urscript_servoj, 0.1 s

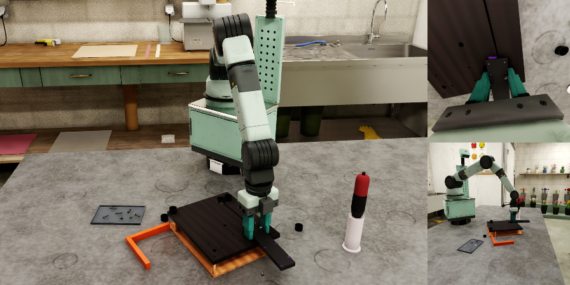R joints -39 60 11 88 -16 35 -10, 371 361 63, -2 0 -100, -93 38 2, 40. Camera 1141 840 712, -71 -58 -40, -63 78 0
servoj([-0.6773, 1.0398, 0.1952, 1.5323, -0.2780, 0.6038, -0.1763])
rq_move(145)

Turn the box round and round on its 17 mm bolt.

servoj([-0.6811, 1.0417, 0.2019, 1.5339, -0.3244, 0.5986, -0.2439])
rq_move(173)
